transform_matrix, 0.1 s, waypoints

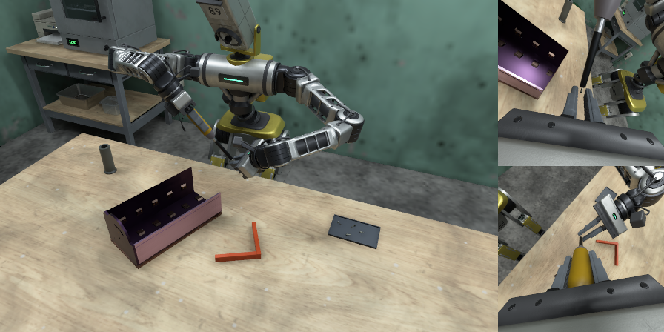R 446 34 310, -20 54 -82, 71 65 26, 31. L 419 127 187, -41 -73 -55, -90 23 37, 13. Base. Camera 1281 473 824, -77 -27 -58, -33 94 1
right matrix: -0.676 0.710 -0.195 0.446 0.531 0.654 0.539 0.034 0.511 0.261 -0.819 0.310; gripper: 0.031
left matrix: 0.139 -0.901 -0.411 0.419 -0.643 0.233 -0.729 0.127 0.753 0.366 -0.547 0.187; gripper: 0.013
base: 0.000 0.000 0.000

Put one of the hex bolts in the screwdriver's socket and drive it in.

right matrix: -0.677 0.709 -0.196 0.446 0.528 0.654 0.541 0.033 0.512 0.263 -0.818 0.311; gripper: 0.000
left matrix: 0.139 -0.901 -0.410 0.419 -0.643 0.233 -0.730 0.128 0.753 0.365 -0.547 0.187
base: 0.000 0.000 0.001
